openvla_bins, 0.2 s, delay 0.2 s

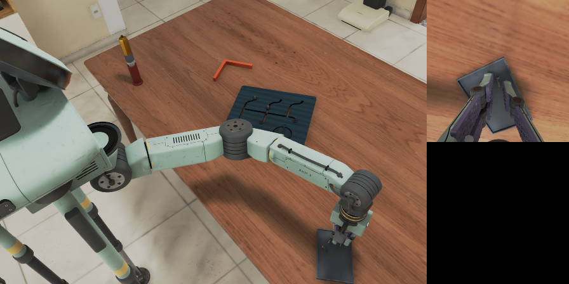R 359 265 1009, 11 64 76, 80 40 -45, 15. Base. Camera 1014, -11 -64 -76

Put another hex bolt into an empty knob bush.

128 128 129 128 126 125 25 128 128 128
